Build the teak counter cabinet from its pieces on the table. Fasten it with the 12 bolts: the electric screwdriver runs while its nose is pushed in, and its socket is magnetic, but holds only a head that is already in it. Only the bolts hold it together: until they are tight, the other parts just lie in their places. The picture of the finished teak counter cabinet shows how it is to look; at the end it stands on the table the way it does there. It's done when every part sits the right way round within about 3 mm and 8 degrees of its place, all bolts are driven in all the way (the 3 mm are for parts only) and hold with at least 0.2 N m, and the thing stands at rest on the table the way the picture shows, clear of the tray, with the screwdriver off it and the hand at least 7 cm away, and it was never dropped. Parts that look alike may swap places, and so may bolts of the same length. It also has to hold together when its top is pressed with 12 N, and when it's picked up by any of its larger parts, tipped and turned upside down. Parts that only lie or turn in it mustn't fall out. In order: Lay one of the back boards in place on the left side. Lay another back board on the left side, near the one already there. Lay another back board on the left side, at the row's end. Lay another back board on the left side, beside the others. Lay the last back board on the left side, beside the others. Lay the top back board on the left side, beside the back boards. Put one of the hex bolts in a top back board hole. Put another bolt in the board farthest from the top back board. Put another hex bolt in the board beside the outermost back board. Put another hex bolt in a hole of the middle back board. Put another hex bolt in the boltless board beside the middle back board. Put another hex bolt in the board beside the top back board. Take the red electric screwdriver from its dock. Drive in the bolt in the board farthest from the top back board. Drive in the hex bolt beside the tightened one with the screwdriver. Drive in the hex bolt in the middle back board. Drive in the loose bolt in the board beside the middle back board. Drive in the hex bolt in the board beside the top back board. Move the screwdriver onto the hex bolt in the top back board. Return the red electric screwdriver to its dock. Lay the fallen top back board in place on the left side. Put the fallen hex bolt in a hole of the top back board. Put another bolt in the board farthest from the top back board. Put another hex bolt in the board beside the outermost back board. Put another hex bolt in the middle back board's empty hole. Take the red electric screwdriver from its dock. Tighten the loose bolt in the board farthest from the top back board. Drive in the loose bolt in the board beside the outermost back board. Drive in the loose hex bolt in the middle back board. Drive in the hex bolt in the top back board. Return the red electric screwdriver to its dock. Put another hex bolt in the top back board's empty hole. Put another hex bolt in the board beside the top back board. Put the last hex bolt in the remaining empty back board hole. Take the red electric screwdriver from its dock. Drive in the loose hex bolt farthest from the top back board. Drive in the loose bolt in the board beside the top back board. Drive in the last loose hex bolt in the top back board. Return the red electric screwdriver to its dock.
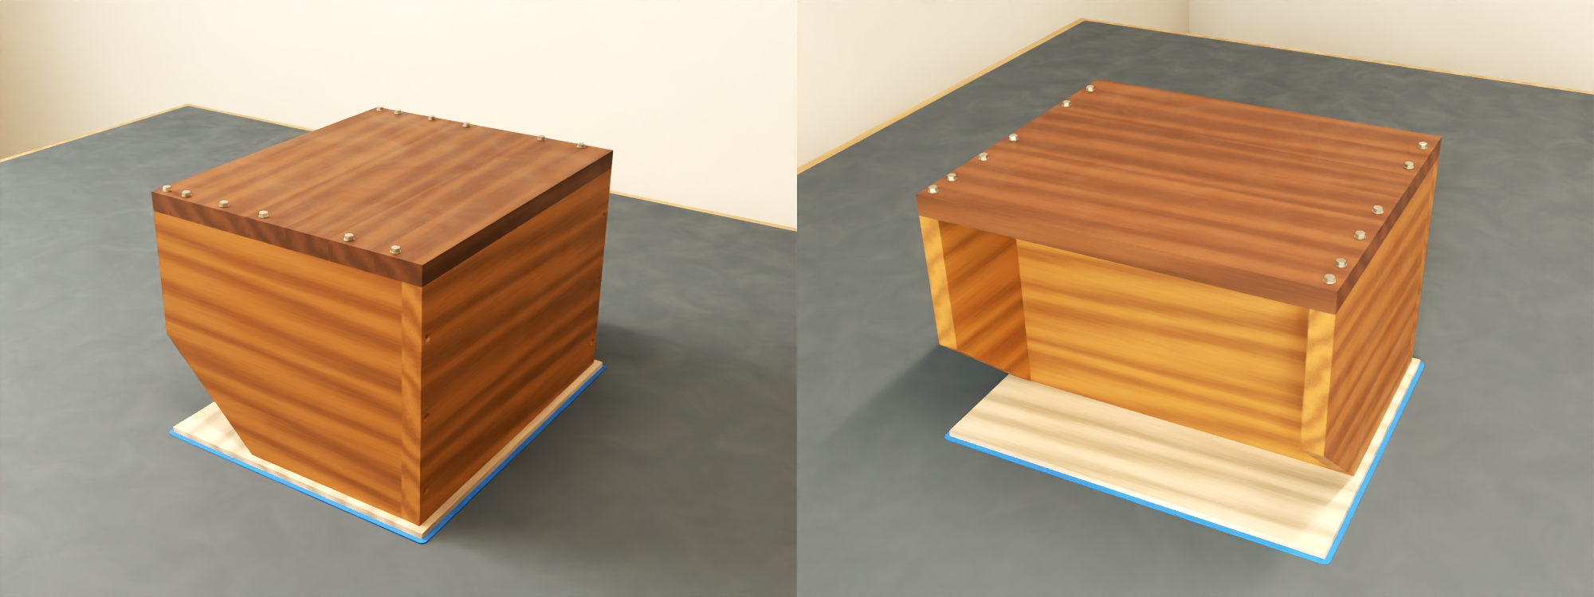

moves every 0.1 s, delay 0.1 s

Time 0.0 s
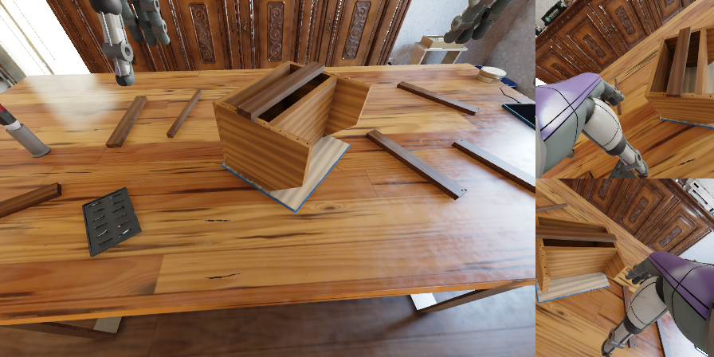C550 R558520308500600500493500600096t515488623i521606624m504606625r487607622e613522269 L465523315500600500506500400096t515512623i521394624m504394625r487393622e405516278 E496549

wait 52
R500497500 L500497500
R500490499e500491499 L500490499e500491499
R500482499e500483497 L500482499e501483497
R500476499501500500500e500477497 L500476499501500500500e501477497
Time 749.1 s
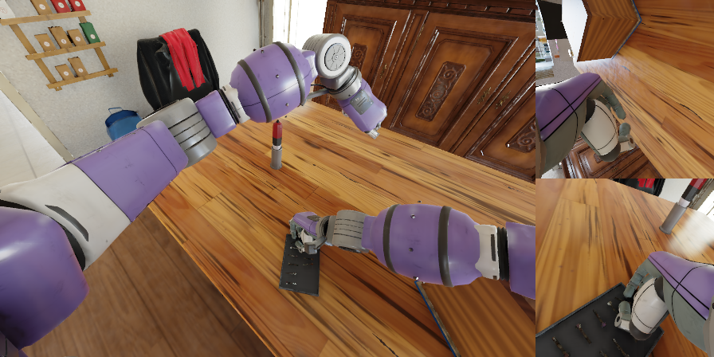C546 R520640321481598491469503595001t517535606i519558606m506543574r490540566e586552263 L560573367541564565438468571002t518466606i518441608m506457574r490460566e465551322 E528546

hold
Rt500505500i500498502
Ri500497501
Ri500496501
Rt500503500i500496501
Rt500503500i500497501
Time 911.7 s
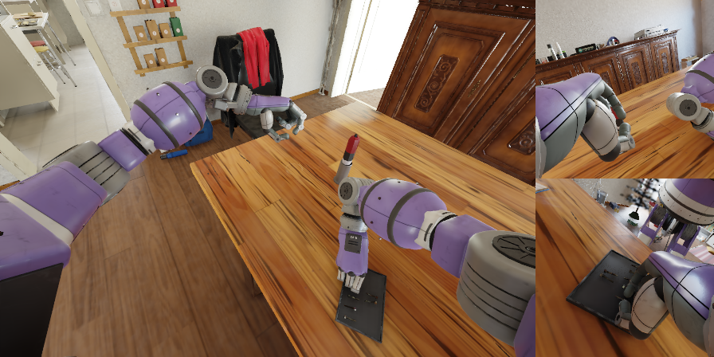C546 R555640297515597483463490408000t518536606i518559608m506544574r490541565e569563268 L516578360550583476415542469002t518466606i518441608m506457574r490460566e426564311 E528546

R500503499t498496502
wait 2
Rt498496502
hold
Rt497496502
hold
Rt499503500i501495500
Rt500503500
Rt500503500
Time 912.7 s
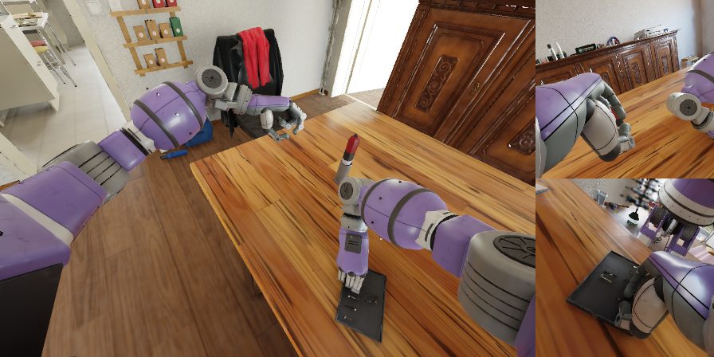C546 R555640296515597483463489408000t518535607i518558608m506544574r490541565e569563268 L516578360550583476415542469002t518466606i518441608m506457574r490460566e425564311 E528546

Rt500503500i500495500
hold
Rt499503500
Rt499500499i500499499
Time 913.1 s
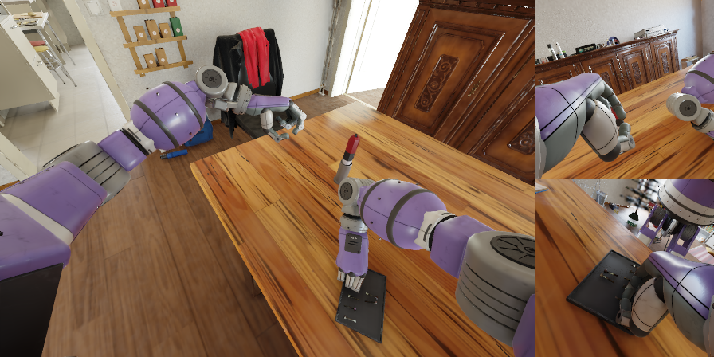C546 R555640296515597482463489408000t518539606i519553608m506544574r490541565e568563268 L516578360550583476415542469002t518466606i518441608m506457574r490460566e425564311 E528546

Rt500502498i501497498m500500498r500500499
Rm500500497r500500497
Rt500502499m500500497
Rm500500497r500500497
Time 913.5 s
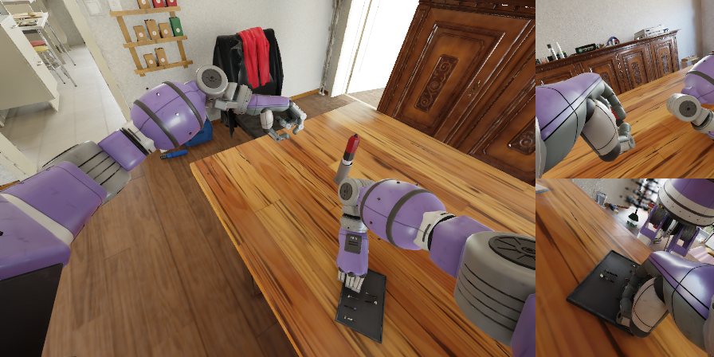C546 R555640296515597482463488408000t518539606i519552608m506544572r490541564e568563268 L516578360550583476415542469002t518466606i518441608m506457574r490460566e425564311 E528546

Rm500500497r500500497
Rm500500497r500501498
R499499499t500501500i500498499
R499497499
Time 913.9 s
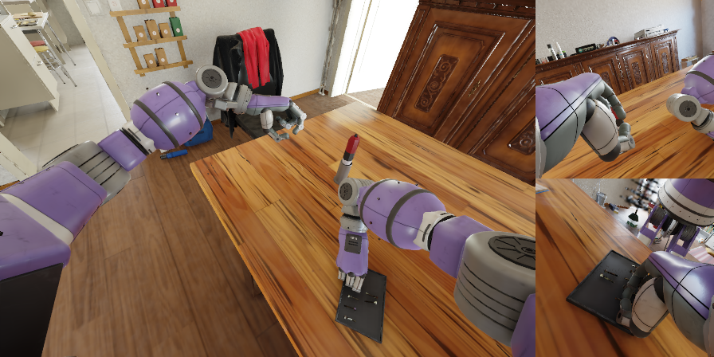C546 R555640296515597482463488408000t518539606i520552608m506544568r490541560e568563268 L516578360550583476415542469002t518466606i518441608m506457574r490460566e425564311 E528546

R500492500m500500501r500500501e505492502
R500487500
R500483500
R500481500m500500501
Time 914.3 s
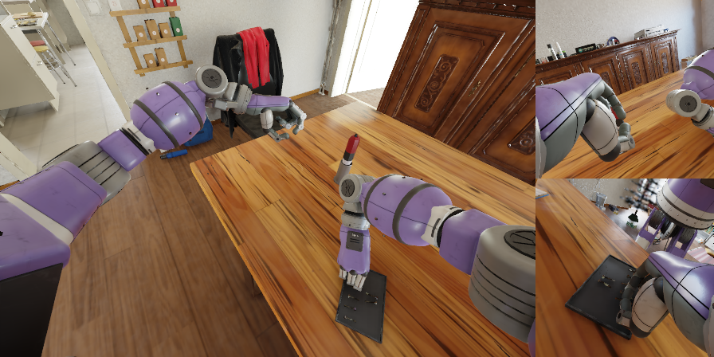C546 R555636296515597482463488408000t518539606i519552608m506544569r490542561e571560268 L516578360550583475415542469002t518466606i518441608m506457574r490460566e425564311 E528546

R501483500r500499501
R500489500m500500501
R500494500
Ri500499499
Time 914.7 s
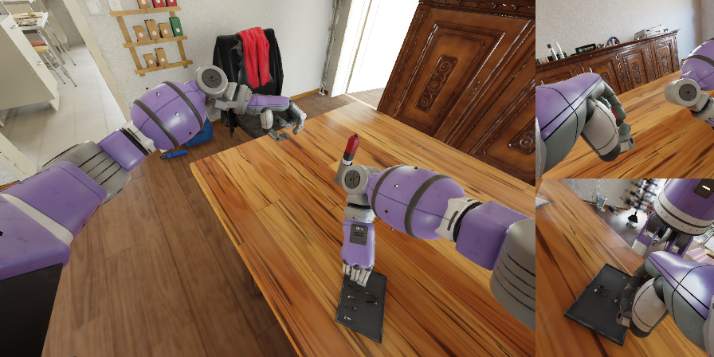C546 R555630296515597482463488408000t518539606i519552608m506544570r490541562e575556268 L516578360550583476415542469002t518466606i518441608m506457574r490460566e425564311 E528546

hold
Rt501501499
hold
hold
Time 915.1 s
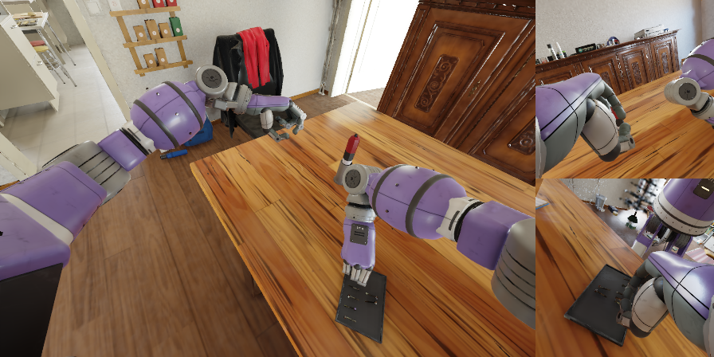C546 R555630296515597482463488408000t518539606i519552608m506544570r490541562e575556268 L516578360550583476415542469002t518466606i518441608m506457574r490460566e425564311 E528546

Ri500499500m500500501
Rt500501500
hold
hold
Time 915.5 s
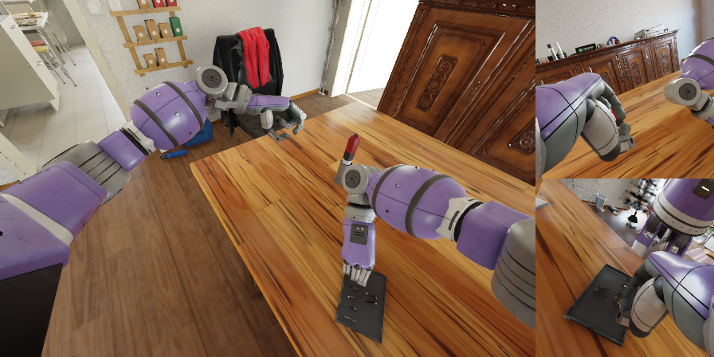C546 R555630296515597481463488408000t518539606i519552608m506543570r490541562e575556268 L516578360550583476415542469002t518466606i518441608m506457574r490460566e425564311 E528546

hold
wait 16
R498499501
R496499502501499502500
R492498504502499504500
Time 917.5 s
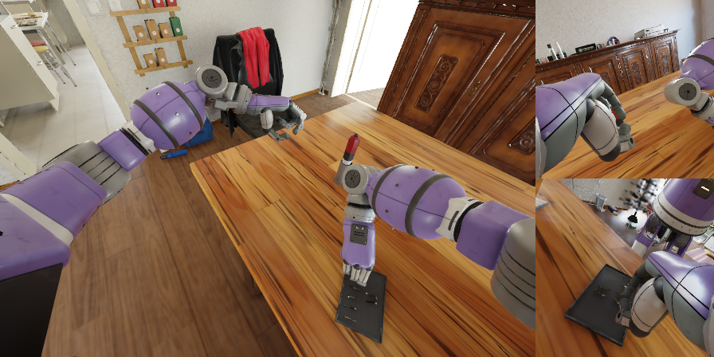C546 R554630296515597481463488408000t518539606i519552608m506543570r490541562e575556268 L516578360550583476415542469002t518466606i518441608m506457574r490460566e425564311 E528546

R489498506503499505500
R484496508504499507500
R481495510505498509500
R477493512505498511500e496496503
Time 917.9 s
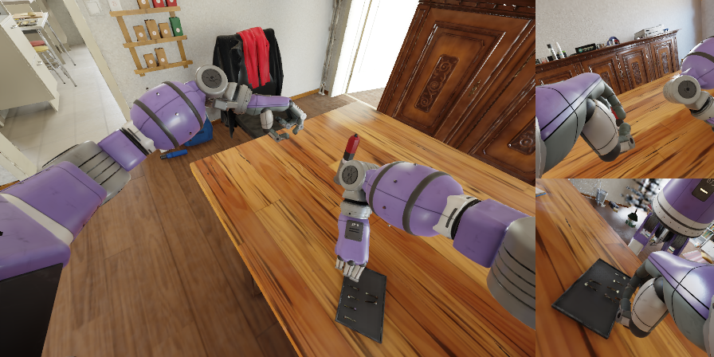C546 R549628299507599486465489407000t518539606i519552608m506543570r490541562e574556268 L516578360550583476415542469002t518466606i518441608m506457574r490460566e425564311 E528546

R474492513506498512500
R472490515507498514500i500498499
R471488515508498515500
R471486515508499515500
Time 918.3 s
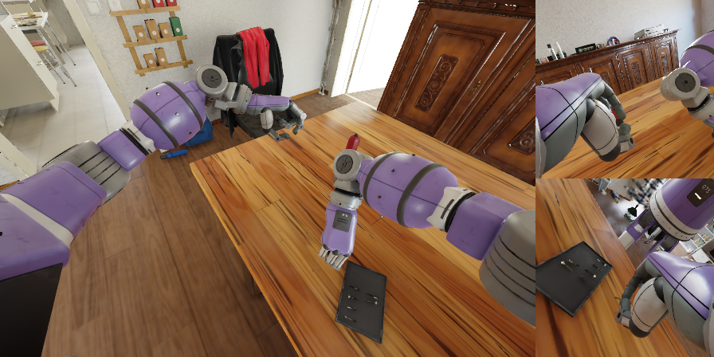C546 R538625305489599495470492405000t518539606i519552608m506543570r490541562e572555270 L516578360550583475415542469002t518466606i518441608m506457574r490460566e425564311 E528546

R472485515508499515500
R474484515508499514500e497496502
R475484514507500514500
R476482514507500514500
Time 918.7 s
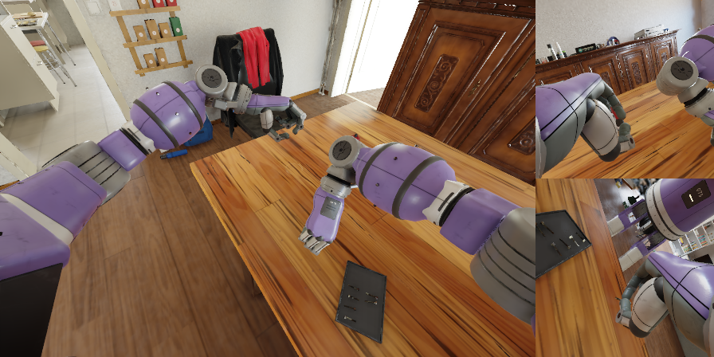C546 R524618312468595506473497404000t518539606i519552608m506543570r490541562e571555270 L516578360550583476415542469002t518466606i518441608m506457574r490460566e425564311 E528546

R479483512507501514500
R480481512507502514500
R482480511506502513500
R484479511506502513500
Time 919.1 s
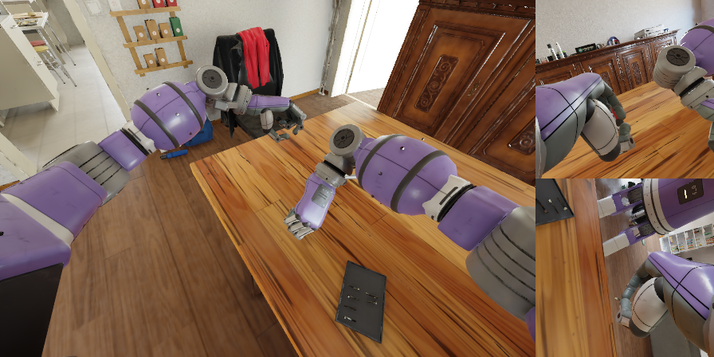C546 R514610318449585516472501404000t518539606i519552608m506543570r490541562e570555270 L516578360550583475415542469002t518466606i518441608m506457574r490460566e425564311 E528546

R486480510506502512500e504498499
R488481510506503512500
R490481509506503512500
R491480509505504512500
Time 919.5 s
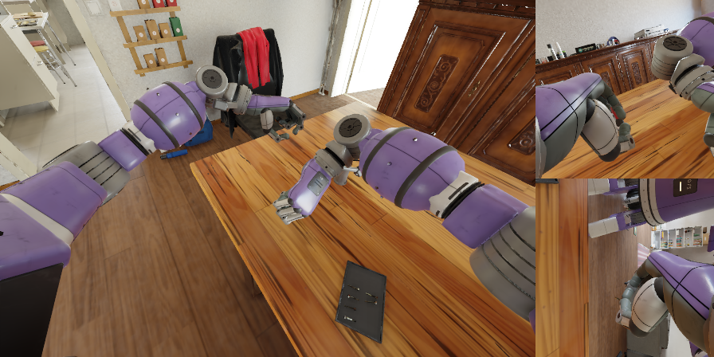C546 R507601323435572525468505405000t518539606i519552608m506543570r490541562e572555270 L516578360550583475415542469002t518466606i518441608m506457574r490460566e425564311 E528546

R493479509505505511500
R495480508505505511500
R497481508505505511500
R498481508505506511500e509503494
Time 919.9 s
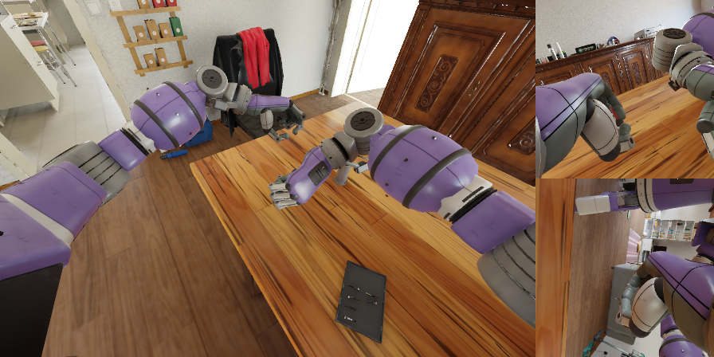C546 R503591327426558535461506408000t518539606i519552608m506543570r490541562e574557268 L516578360550583476415542469002t518466606i518441608m506457574r490460566e425564311 E528546

R499481507504506511500
R501481505504507511500 L500500497
R504482504504507510500 L501500495
R505482504504507509500 L501500492
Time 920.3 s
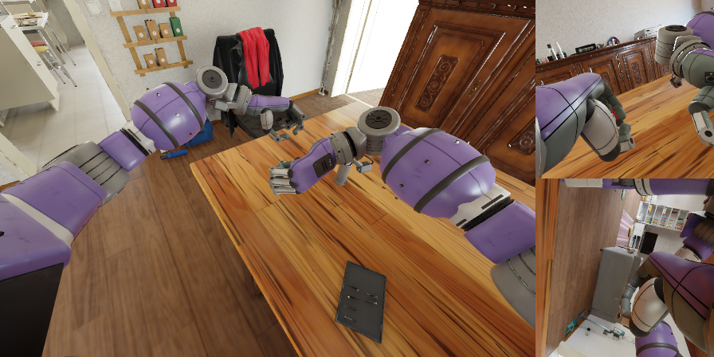C546 R503582331422543545452505413000t518539606i519552608m506543570r490541562e578559265 L516579359550583475415542469002t518466606i518441608m506457574r490460566e425564310 E528546

R505484504504507509500 L500500489
R505487504503507508500 L500500489
R505489503502506507500 L501500489
R505491502502505506500 L501500489
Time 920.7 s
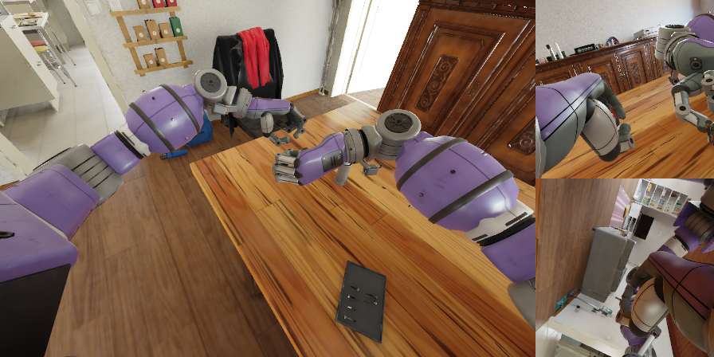C546 R505575333423530556442503418000t518539606i519552608m506543570r490541562e582563261 L516579355550583476415542469002t518466606i518441608m506457574r490460566e422565309 E528546

R504493501502504504500 L500499489
R503495500501503503500e506500496 L500500491
R502497500 L500500494
R501499500500501501500 L500500497
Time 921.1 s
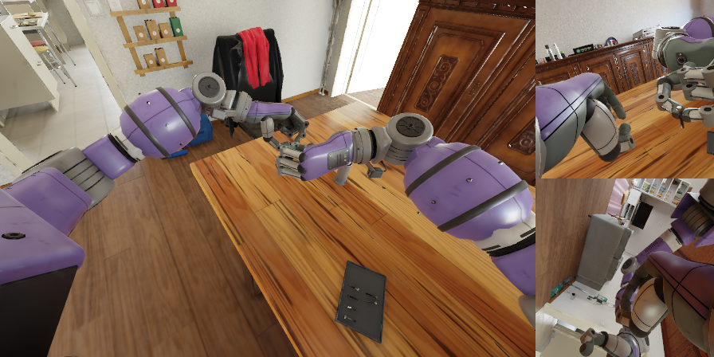C546 R507571334425524561437500422000t518539606i519552608m506543570r490541562e585564258 L516578351550583476415542469002t518466606i518441608m506457574r490460566e420565307 E528546

hold
hold
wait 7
B500499499
B501497496
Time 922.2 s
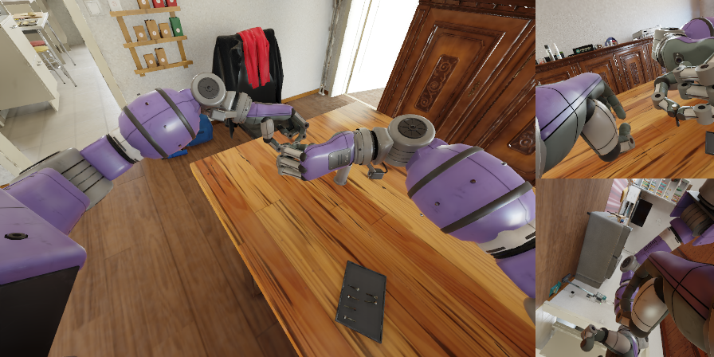C546 R507571334425523562436500423000t518539606i519552608m506543570r490541562e585564257 L516578350550583476415542469002t518466606i518441608m506457574r490460566e419565307 E528546

B502494491
B503490485
B504487481
B505484476
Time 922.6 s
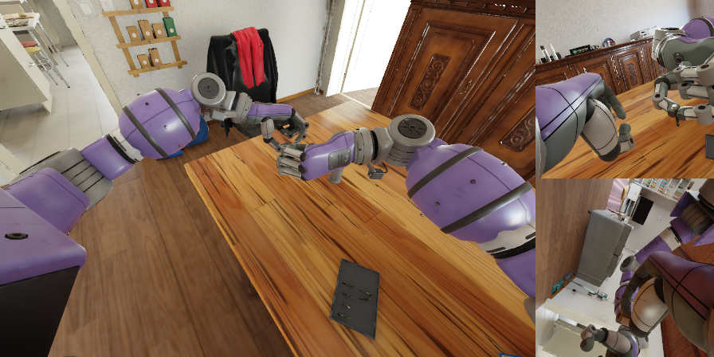C546 R507571334425523562436500423000t518539606i519552608m506543570r490541562e586564257 L517578350550583475415542469002t518466606i518441608m506457574r490460566e419565307 E528546

B506481472
B506478468
B507475464
L501500499 B507472460
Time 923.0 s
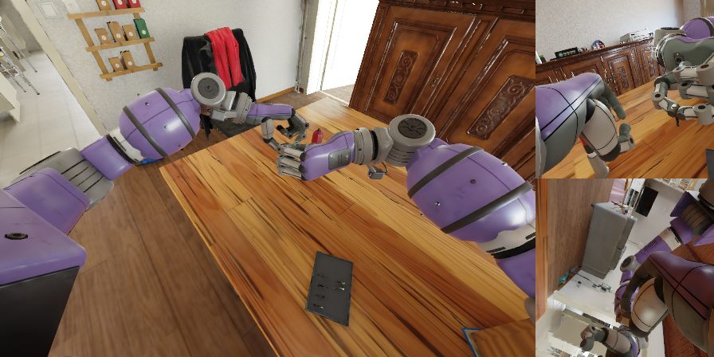C546 R507571333425523562436500423000t518539606i519552608m506543570r490541562e586564257 L517578350550583475415542469002t518466606i518441608m506457574r490460566e419565307 E528546

B508470457
B509468453
B509467452
B509465449
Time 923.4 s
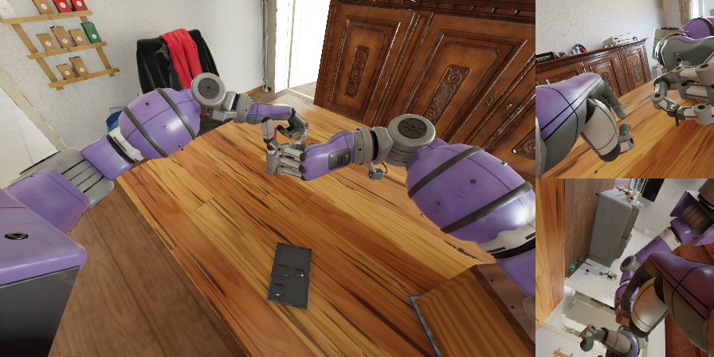C546 R507571334425523562436500423000t518539606i519552608m506543570r490541562e585564257 L517578350550583475415542469002t518466606i518441608m506457574r490460566e419565307 E528546

R499499500 B509463446
B509463445
B510462444
B511461442
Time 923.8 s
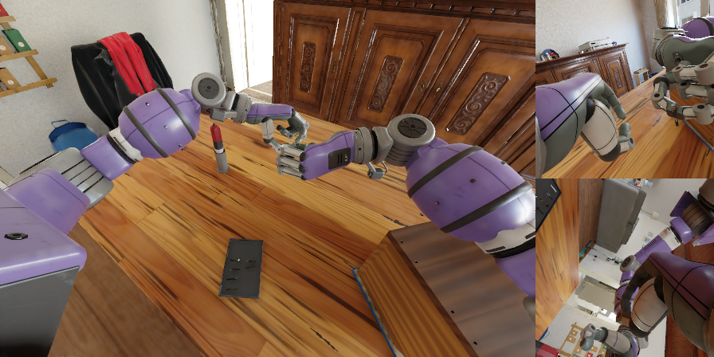C546 R507571334425523562436500423000t518539606i519552608m506543570r490541562e585564257 L516578350550583475415542469002t518466606i518441608m506457574r490460566e419565307 E528546

B510460443
B510460443
B510461444
Ri500499500 B510462445
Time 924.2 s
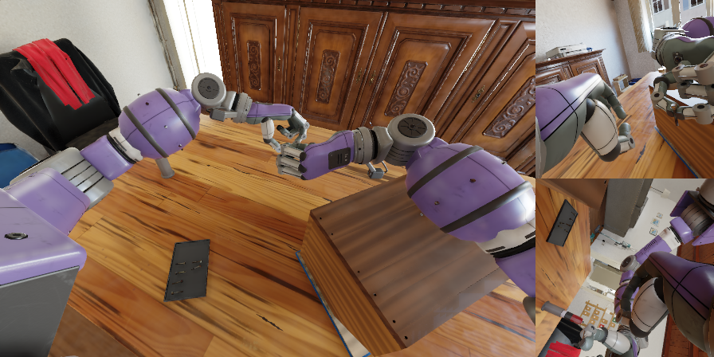C546 R507571334425523562436500423000t518539606i519552608m506543570r490541562e585564257 L517579350550583475415542469002t518466606i518441608m506457574r490460566e419565307 E528546

B510463446
B509463446
Rt499502499i500499499 B509465448
B509467451
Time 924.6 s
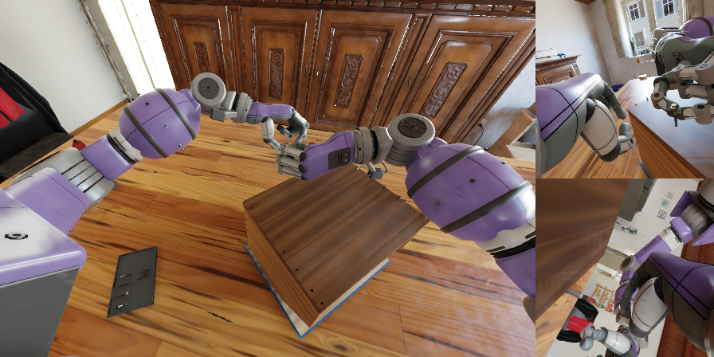C546 R507571334425523562436500423000t518539606i519552608m506543570r490541562e585564257 L516579350550583475415542469002t518466606i518441608m506457574r490460566e419565307 E528546

Rt500502499 B508469455
B508471457
B507474462
B507475464
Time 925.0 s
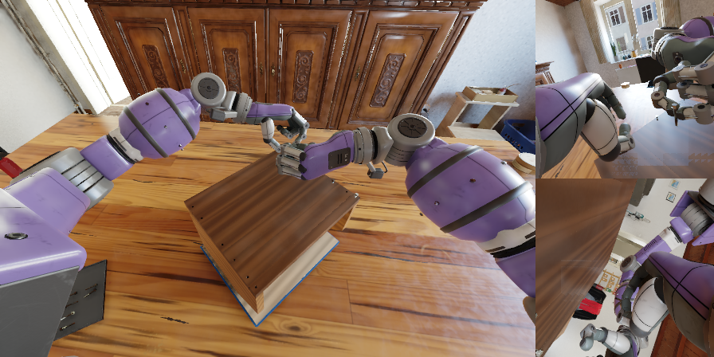C546 R507571334425523562436500423000t518540606i519552608m506543570r490541562e585564257 L516578350550583475415542469002t518466606i518441608m506457574r490460566e419565307 E528546

B506479469
B506482472
B505485478
B504488482
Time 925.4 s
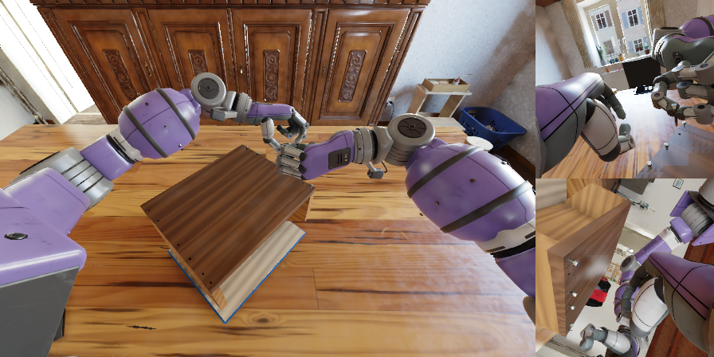C546 R507571334425523562436500423000t518540606i519552608m506543570r490541562e586564257 L516578350550583475415542469002t518466606i518441608m506457574r490460566e420565307 E528546

B502491487
B501494492
hold
hold
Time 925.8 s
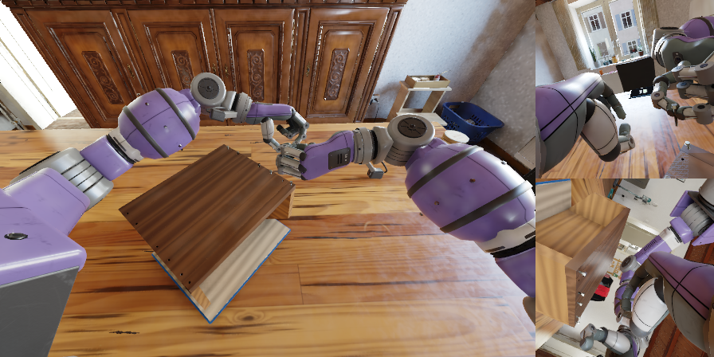C546 R507571334425523562436500423000t518540606i519552608m506543570r490541562e585564258 L516578350550583476415542469002t518466606i518441608m506457574r490460566e419565307 E528546

hold
hold
hold
hold
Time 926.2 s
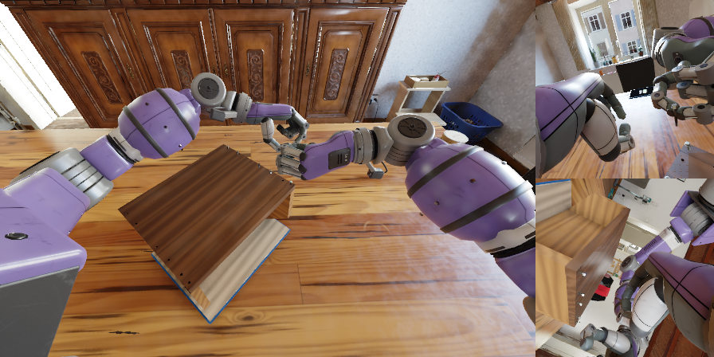C546 R507571334425523562436500423000t518540606i519552608m506543570r490541562e585564257 L517578350550583475415542469002t518466606i518441608m506457574r490460566e419565307 E528546

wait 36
R500501500t500501499r500500501
R500503500
R500507500t500501500
R501509499
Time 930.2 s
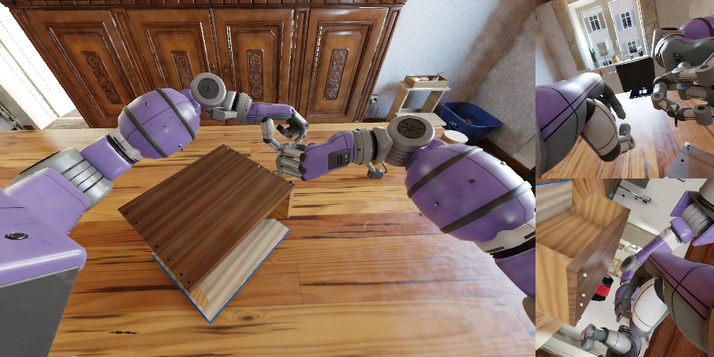C546 R507571334425523562436500423000t518539606i519552608m506543570r490541563e585564257 L517578350550583476415542469002t518466606i518441608m506457574r490460566e419565307 E528546

R501511499m500500501e495512497
R501513500
R500515500
R501515500
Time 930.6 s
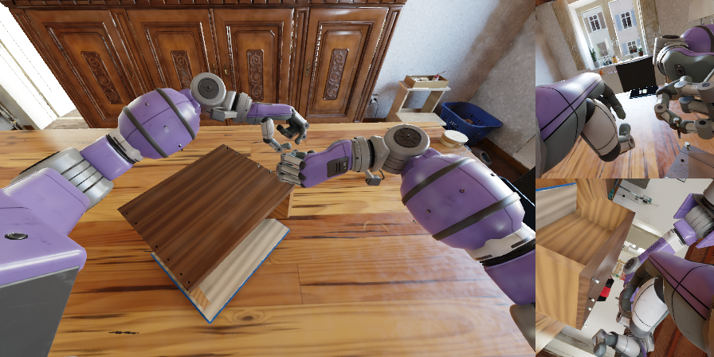C546 R507576333425523562436500423000t518540606i519552608m506543571r490541563e583568256 L516578350550583475415542469002t518466606i518441608m506457574r490460566e419565307 E528546

R501515499r500500501
R501512499
R500509500
R500506500
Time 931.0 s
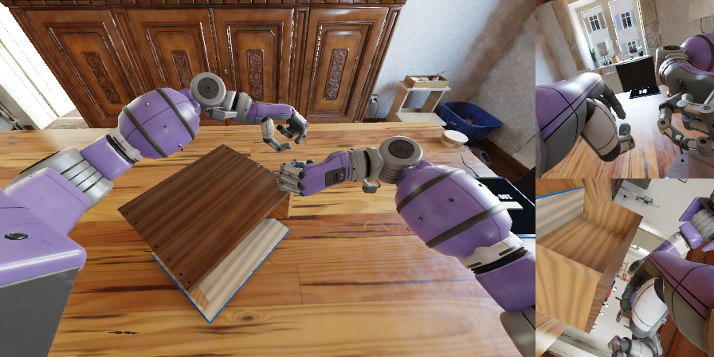C546 R508582333425523562436500423000t518540606i519552608m506543571r490541564e582571255 L516578350550583476415542469002t518466606i518441608m506457574r490460566e419565307 E528546

hold
R501501500
hold
hold
hold
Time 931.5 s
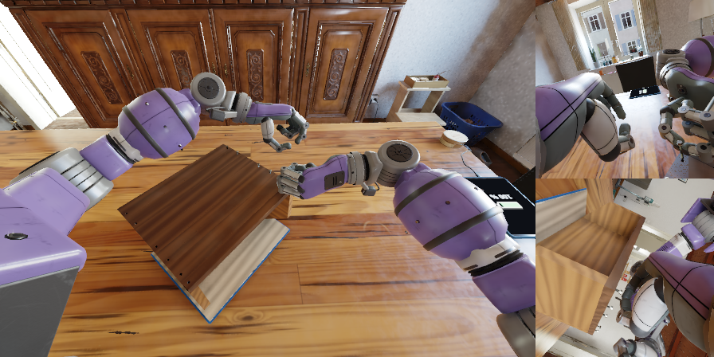C546 R508584333425523562436500423000t518540606i519552608m506543571r490541564e582572255 L516578350550583476415542469002t518466606i518441608m506457574r490460566e419565307 E528546

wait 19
R500501500
hold
R500502500
hold
R500501500
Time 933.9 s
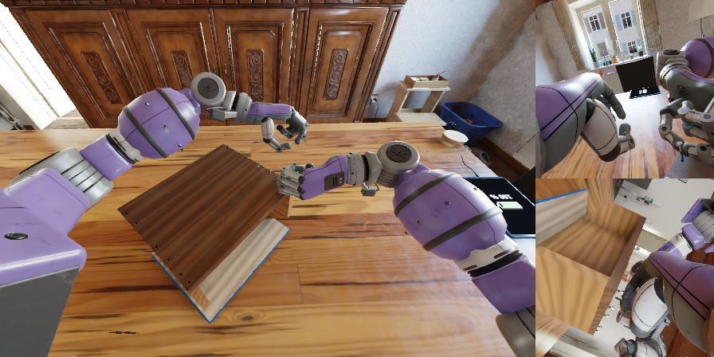C546 R508584333425523562436500423000t518540606i519552608m506543571r490541564e582572255 L516578350550583476415542469002t518466606i518441608m506457574r490460566e419565307 E528546

R500501500
hold
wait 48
R500501501
R501503501
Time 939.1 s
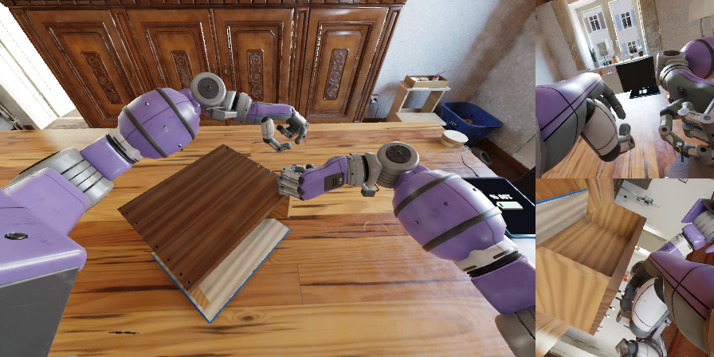C546 R508584333425523562436500423000t518540606i519552608m506543571r490541564e582572255 L516578350550583476415542469002t518466606i518441608m506457574r490460566e419565307 E528546

R501503500
hold
hold
R499500500
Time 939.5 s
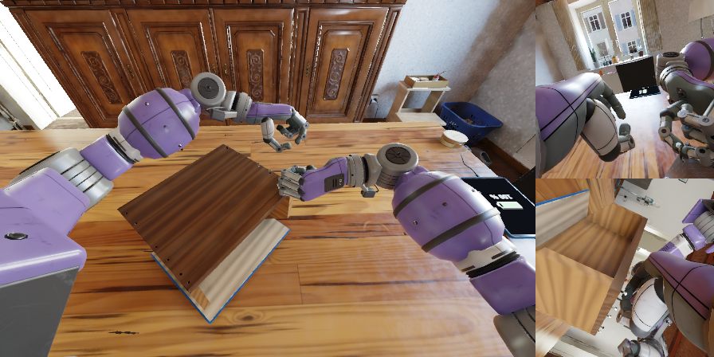C546 R508585333425523562436500423000t518539607i519552608m506543571r490541564e581573255 L516578350550583476415542469002t518466606i518441608m506457574r490460566e419565307 E528546

hold
hold
hold
hold
